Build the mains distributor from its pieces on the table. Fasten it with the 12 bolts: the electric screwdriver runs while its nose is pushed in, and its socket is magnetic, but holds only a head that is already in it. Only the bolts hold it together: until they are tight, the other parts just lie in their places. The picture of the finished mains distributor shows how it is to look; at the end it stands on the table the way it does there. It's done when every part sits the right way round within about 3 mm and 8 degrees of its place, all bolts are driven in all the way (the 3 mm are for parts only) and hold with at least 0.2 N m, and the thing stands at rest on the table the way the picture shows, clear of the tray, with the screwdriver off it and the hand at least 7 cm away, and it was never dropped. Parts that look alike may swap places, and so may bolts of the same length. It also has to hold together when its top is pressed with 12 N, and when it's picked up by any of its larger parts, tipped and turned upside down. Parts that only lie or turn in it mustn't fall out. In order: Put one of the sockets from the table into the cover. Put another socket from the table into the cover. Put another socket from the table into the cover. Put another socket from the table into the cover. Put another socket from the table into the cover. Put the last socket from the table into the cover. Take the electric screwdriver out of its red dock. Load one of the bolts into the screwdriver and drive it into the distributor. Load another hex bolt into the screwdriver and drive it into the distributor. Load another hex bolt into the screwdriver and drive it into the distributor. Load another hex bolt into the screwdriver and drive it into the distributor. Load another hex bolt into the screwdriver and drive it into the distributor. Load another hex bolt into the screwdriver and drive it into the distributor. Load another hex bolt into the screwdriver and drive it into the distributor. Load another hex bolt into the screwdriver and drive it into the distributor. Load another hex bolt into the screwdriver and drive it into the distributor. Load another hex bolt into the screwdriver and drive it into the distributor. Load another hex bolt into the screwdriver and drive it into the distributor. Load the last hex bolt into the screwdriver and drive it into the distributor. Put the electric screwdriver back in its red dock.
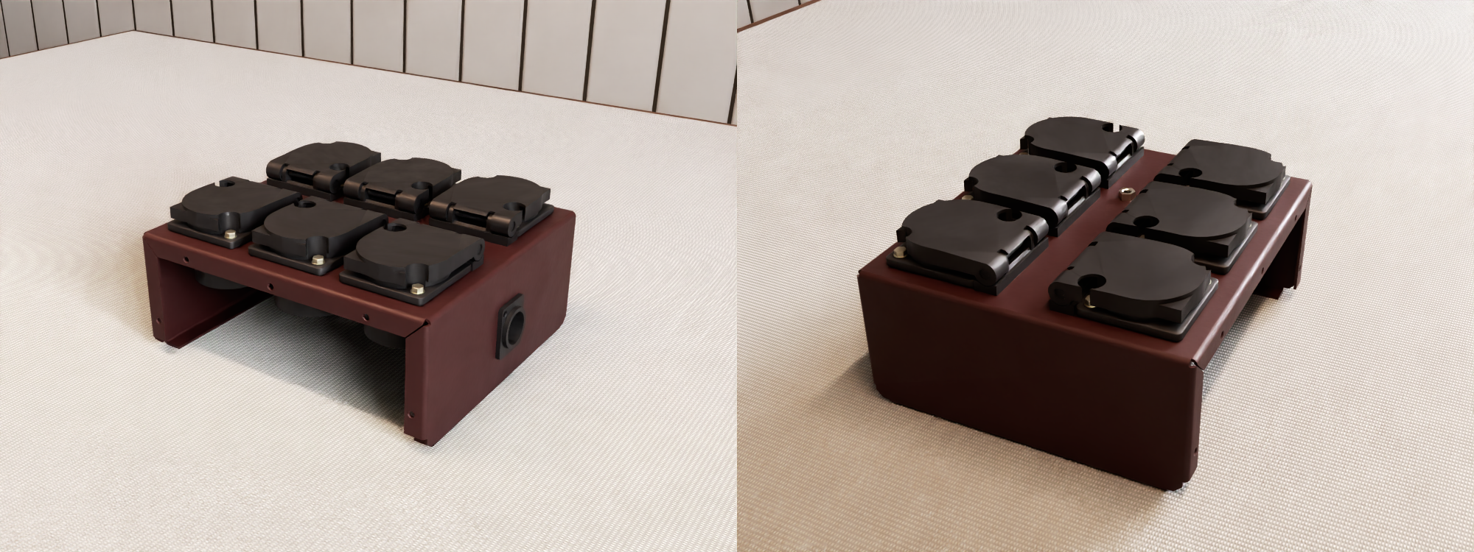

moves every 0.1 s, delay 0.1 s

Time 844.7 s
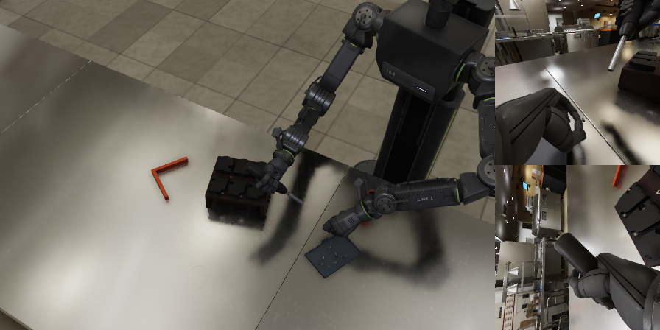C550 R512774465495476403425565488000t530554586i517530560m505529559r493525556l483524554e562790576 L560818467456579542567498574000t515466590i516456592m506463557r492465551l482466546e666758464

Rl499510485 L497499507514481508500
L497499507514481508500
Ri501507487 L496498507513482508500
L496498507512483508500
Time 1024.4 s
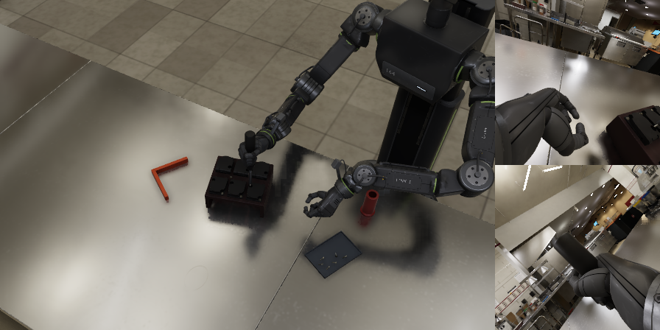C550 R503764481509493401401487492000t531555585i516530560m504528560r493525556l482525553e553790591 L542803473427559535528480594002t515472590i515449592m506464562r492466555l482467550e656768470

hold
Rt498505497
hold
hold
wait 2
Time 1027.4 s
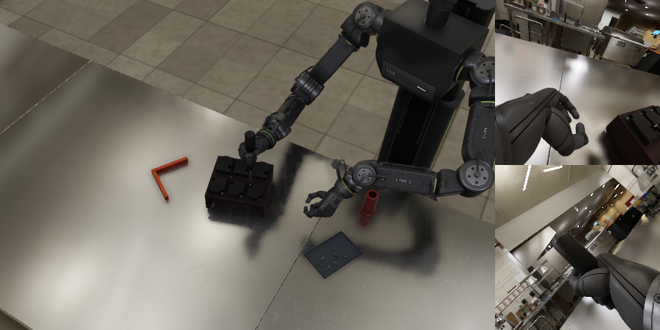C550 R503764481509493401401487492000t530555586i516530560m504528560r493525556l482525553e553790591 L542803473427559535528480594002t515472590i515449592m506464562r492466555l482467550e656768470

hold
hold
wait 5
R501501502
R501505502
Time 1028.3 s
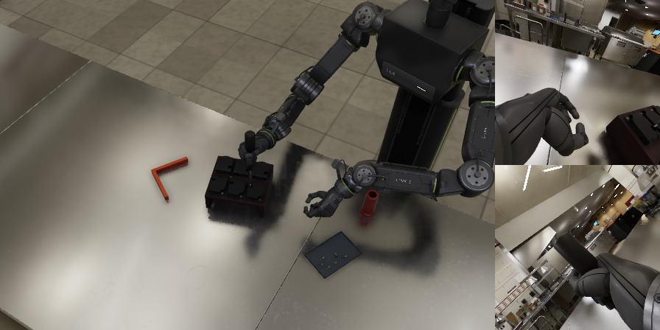C550 R503764481509493401401487492000t530555586i516530560m504528560r493525556l482525553e553790591 L542803473427559535528480594002t515472590i515449592m506464562r492466555l482467550e656768470

R502507502m501509489
R502508501500500500500
R502506501
R501504501
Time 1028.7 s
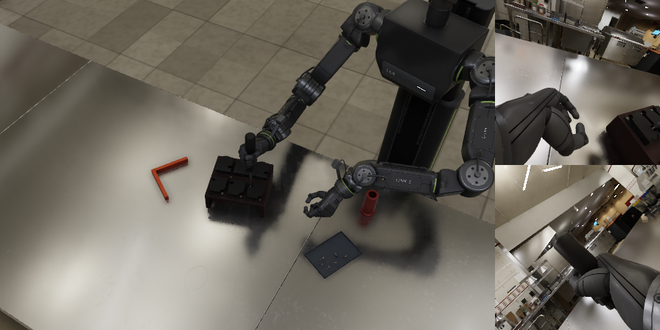C550 R503767481509493401401487492000t530555586i516530560m505528560r493525556l482525553e554791591 L542803473427559535528480594002t515472590i515449592m506464562r492466555l482467550e656768470

Rm500509489
R500501500
hold
R501501500
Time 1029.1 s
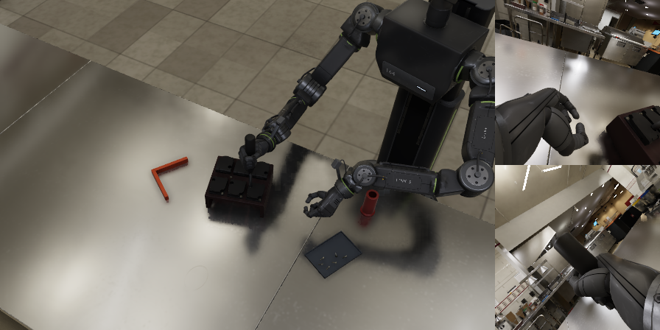C550 R503768481509492401401487493000t530555586i516530560m505528560r493525556l482525553e555792591 L542803473427559535528480594002t515472590i515449592m506464562r492466555l482467550e656768470

Rm499509489l500510485
R501501501
hold
Rt497505496
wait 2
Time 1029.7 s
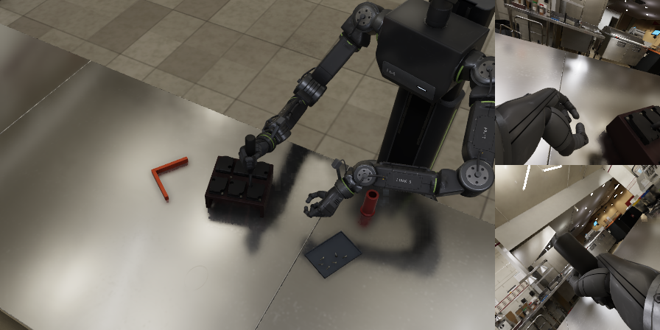C550 R503768481509493401401487492000t530555585i516530560m504528560r493525556l482525553e555792591 L543803473427559535528480594002t515472590i515449592m506464562r492466555l482467550e656768470

hold
Rt498505497
Rl499510484
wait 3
R501498501r498512487
R501497501t499504498
R501496501
Rm500509488
L501499501
R501498501
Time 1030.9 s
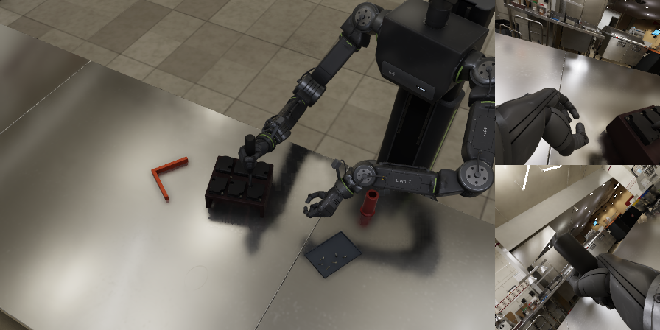C550 R503768481509493401401487492000t530555585i516530560m504528560r492525556l482525553e555792591 L542803473427559535528480594002t515472590i515449592m506464562r492466555l482467550e656768470

R501500501
hold
R501501501
hold
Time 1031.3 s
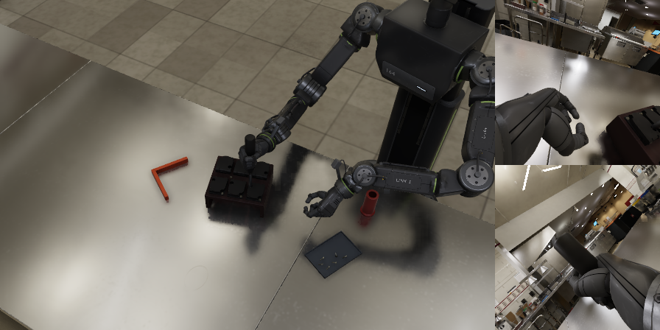C550 R503768481508492401401487493000t530555585i516530560m504528560r492525556l482525553e555792590 L542803473427559535528480594002t515472590i515449592m506464562r492466555l482467550e656768470

R502501501
hold
Rm501509489
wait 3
Rm500509489
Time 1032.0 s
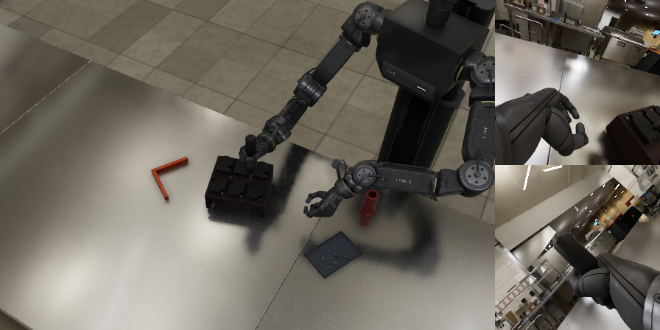C550 R503768481509493401401487492000t530555585i517530560m505528560r492525556l482525553e555792591 L542803473427559535528480594002t515472590i515449592m506464562r492466555l482467550e656768470

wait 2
Rm499509489r499512488
R500499501
R500495501
R500490501r499512487
R501484501
R501485501l499510484e490492501
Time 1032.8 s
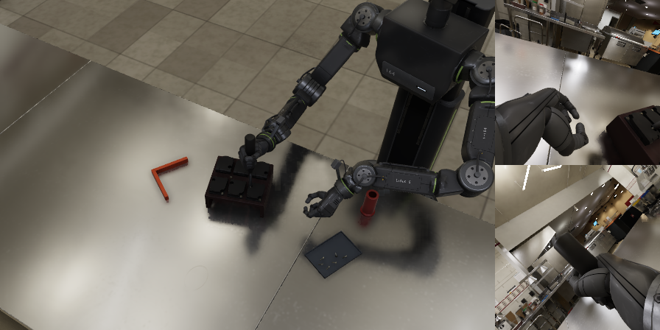C550 R503767481509493401401487492000t530555585i516530560m504528560r493525557l482525553e555792591 L542803473427559535528480594002t515472590i515449592m506464562r492466555l482467550e656768470

R501489501t498504498
hold
hold
hold
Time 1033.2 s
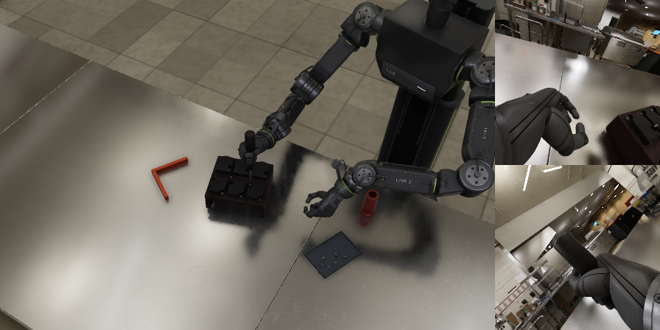C550 R502764481508492401401487493000t530555586i516530560m504528560r493525557l482525553e553790591 L542803473427559535528480594002t515472590i515449592m506464562r492466555l482467550e656768470

hold
hold
Rm500509488
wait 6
Rt498505497r498512486
hold
hold
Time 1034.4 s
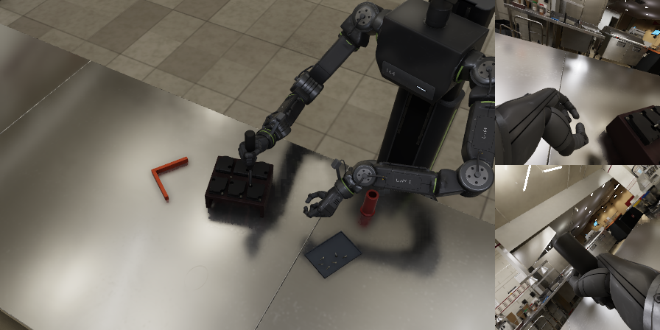C550 R502764481509492401401487493000t530555586i516530560m504528560r492525556l482525553e553790591 L542803473427559535528480594002t515472590i515449592m506464562r492466555l482467550e656768470

hold
hold
Rm501509489
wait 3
Rr499512487
Rm500509489
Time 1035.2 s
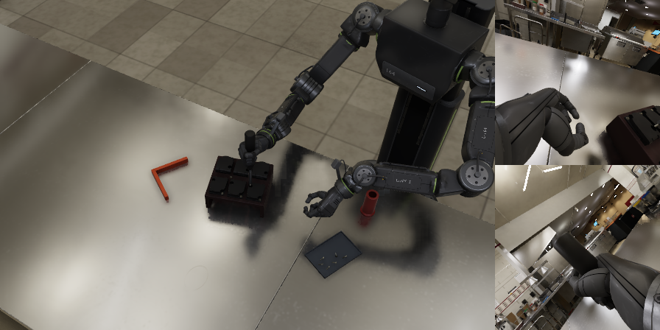C550 R502764481509492401401487493000t530555586i516530560m505528560r492525556l482525553e553790591 L542803473427559535528480594002t515472590i515449592m506464562r492466555l482467550e656768470

hold
hold
Rm499509489
hold
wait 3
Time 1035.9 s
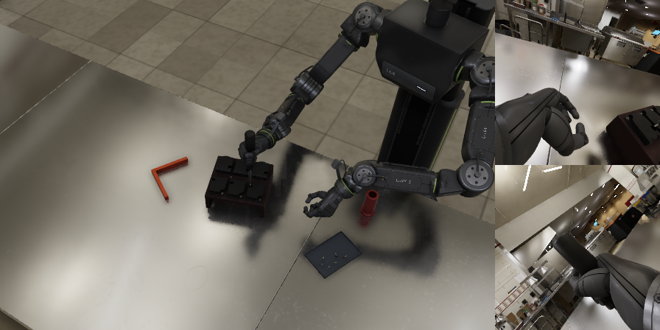C550 R502764481509492401401487493000t530555586i516530560m504528560r493525556l482525553e553790591 L542803473427559535528480594002t515472590i515449592m506464562r492466555l482467550e656768470

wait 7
Rm500509488
hold
hold
hold
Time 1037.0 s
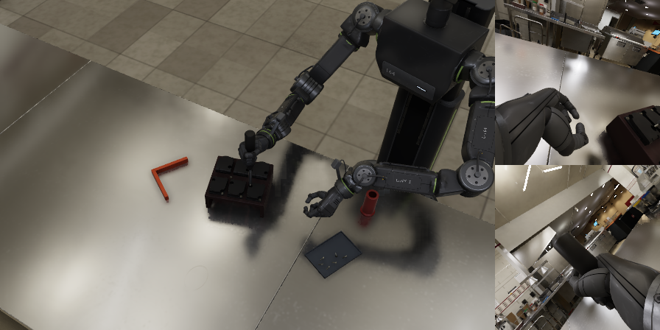C550 R502764481509492401401487493000t530555586i516530560m504528560r493525556l482525553e553790591 L542803473427559535528480594002t515472590i515449592m506464562r492466555l482467550e656768470

hold
hold
Rm501509489
hold
hold
hold
hold
Rm500509489
hold
hold
Rm499509489
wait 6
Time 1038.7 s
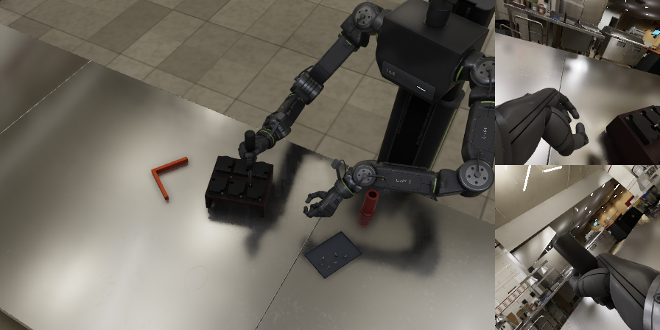C550 R502764481509492401401487493000t530555586i516530560m504528560r493525556l482525553e553790591 L542803473427559535528480594002t515472590i515449592m506464562r492466555l482467550e656768470

hold
R501499501
R501502501
R501506502
R502508502m500509489
R502509502
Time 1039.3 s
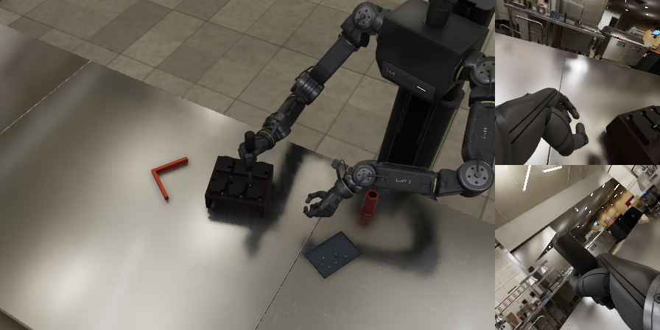C550 R502765481509492401401487493000t530555586i516530560m504528560r493525556l482525553e553790591 L542803473427559535528480594002t515472590i515449592m506464562r492466555l482467550e656768470

R502506501500500500500
hold
R501501500
R501501500
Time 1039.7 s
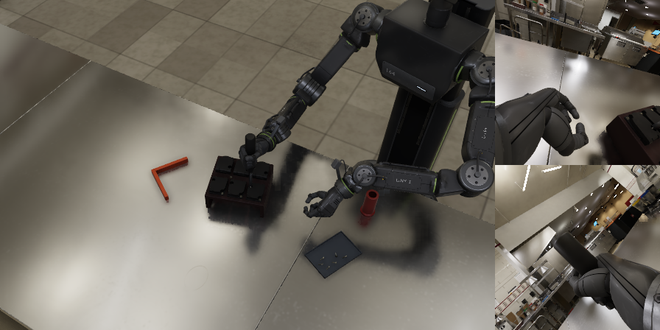C550 R503768481509492401401487493000t530555586i516530560m504528560r493525556l482525553e555792591 L542803473427559535528480594002t515472590i515449592m506464562r492466555l482467550e656768470

R501501500
R501501501
hold
R501501501m501509488
hold
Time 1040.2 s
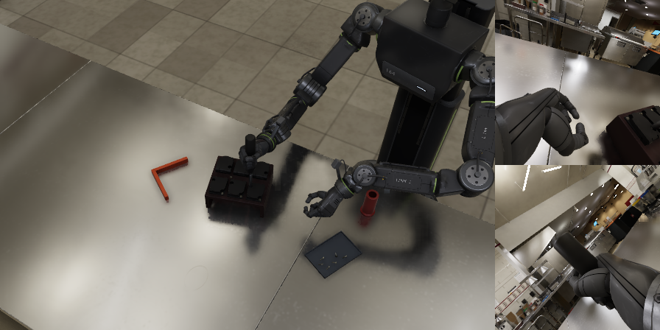C550 R503768481509492401401487493000t530555586i516530560m504528560r493525556l482525553e555792591 L542803473427559535528480594002t515472590i515449592m506464562r492466555l482467550e656768470

hold
hold
hold
Rm500509489
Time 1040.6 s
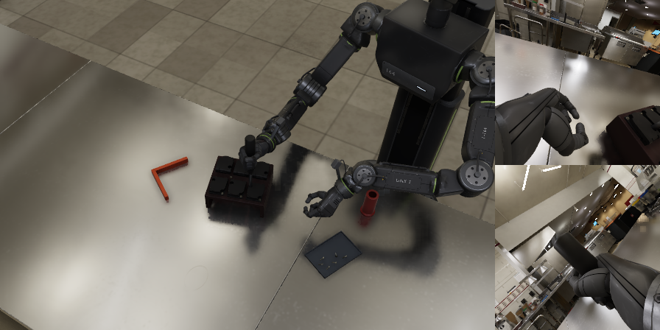C550 R503769481508492401401487493000t530555586i516530560m505528559r493525556l482525553e555792591 L542803473427559535528480594002t515472590i515449592m506464562r492466555l482467550e656768470

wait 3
Rm499509489
R501499500
R501500500
R501501501
R501502501
R501503501
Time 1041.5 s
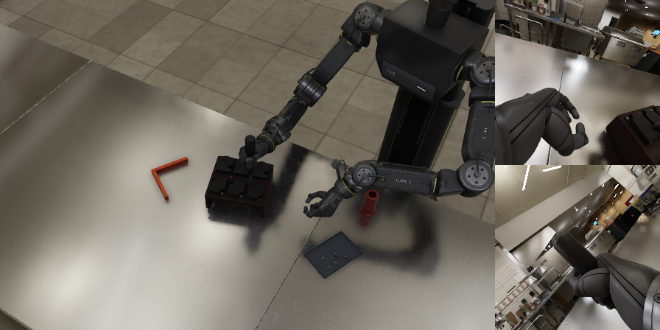C550 R503769481508492401401487493000t530555586i516530560m504528560r493525556l482525553e556792591 L542803473427559535528480594002t515472590i515449592m506464562r492466555l482467550e656768470

R501504500
R500503500
R500504500
R500504500
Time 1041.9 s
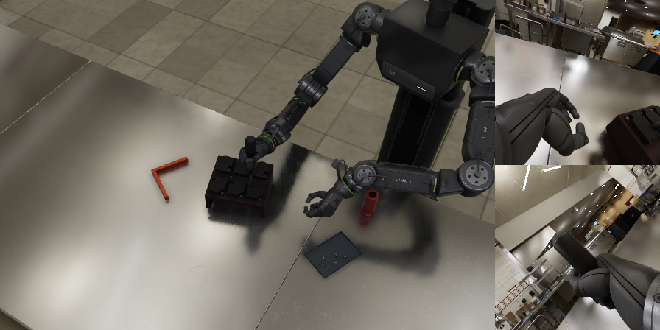C550 R503770481509493401401487492000t530555586i516530560m504528560r493525556l482525553e556792590 L543803473427559535528480594002t515472590i515449592m506464562r492466555l482467550e656768470

hold
R500503500499500500500m500509489
hold
R500503501
